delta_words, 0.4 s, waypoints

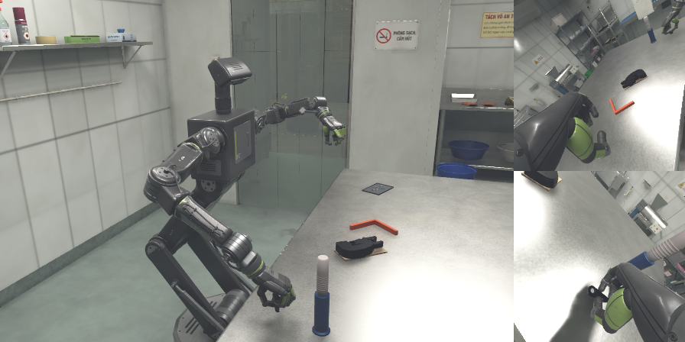R 40 722 1027, 0 100 0, 100 0 -3, 3, tips 18 34 107, 19 60 107, 6 45 63, -10 43 56, -22 42 51. L 325 462 1821, 10 98 -18, -47 21 86, 16, tips 17 -25 106, 17 -69 107, 6 -44 74, -10 -40 66, -21 -39 59. Base. Camera 749, -1 30 95, 100 2 0

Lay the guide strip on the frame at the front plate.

R right 2 up 17 away 4 tipaway 0 close 3t502508496i501492495m500499500r500500500l500500501 L right 0 tipaway 0 open 1t500500500i500500500m501500500l500500500 B500500500
